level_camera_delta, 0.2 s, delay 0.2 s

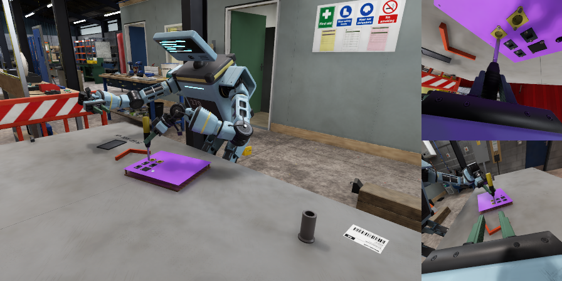R -581 299 1371, 76 24 -60, -62 0 -78, 30. L -300 386 1144, -73 68 -2, 3 0 -100, 30. Base. Camera 523, 0 32 95, 100 0 0

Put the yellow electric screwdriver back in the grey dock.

R500500500 L500499500500500499470 B500500500
